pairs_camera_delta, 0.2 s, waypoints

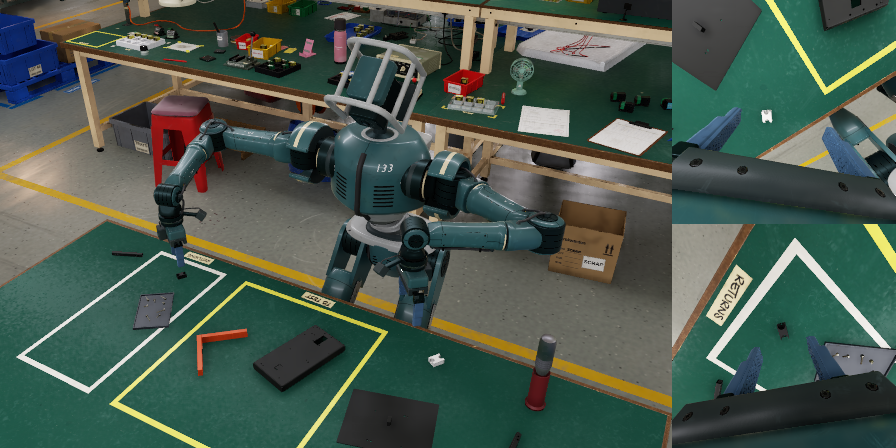R -467 96 1969, 1 85 53, 43 48 -77, 60. L 179 197 1620, 1 84 53, -19 -52 83, 110. Base. Camera 1202, -1 -85 -53

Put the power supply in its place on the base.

R: position x=+0 y=+2 z=+1 | base forward=+0 left=+0 turn_left=+0.0
